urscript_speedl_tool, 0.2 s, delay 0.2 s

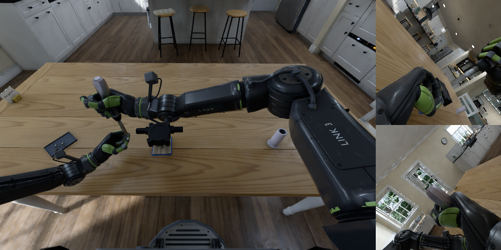R -272 279 281, -81 0 -58, -58 -5 81, 0, tips 35 65 102, 20 39 67, 6 38 67, -9 33 62, -22 32 59. L -213 474 322, 99 -11 6, 6 1 -100, 0, tips 18 -41 105, 19 -54 107, 7 -45 63, -10 -43 56, -22 -42 51. Base. Head 0 50. Camera 594, 0 77 64, 100 0 0

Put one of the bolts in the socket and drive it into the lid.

speedl(in_tool([0.000, 0.000, 0.000, 0.00, 0.00, 0.00]), a=5) # right
rq_move(255) # right
set_thumb([0.000, 0.000, 0.000]) # right
set_index([0.000, 0.000, 0.000]) # right
set_middle([0.000, 0.000, 0.000]) # right
set_ring([-0.001, 0.005, 0.005]) # right
set_little([0.000, 0.000, 0.000]) # right
speedl(in_tool([0.044, 0.000, 0.004, 0.03, 0.02, 0.03]), a=5) # left
rq_move(254) # left
set_thumb([0.000, 0.000, 0.000]) # left
set_index([0.000, 0.000, 0.000]) # left
set_middle([0.000, 0.000, 0.000]) # left
set_ring([0.000, 0.000, 0.000]) # left
set_little([0.000, 0.000, 0.000]) # left
set_base([0.000, 0.000, 0.00])
set_head([0.00, 0.00])
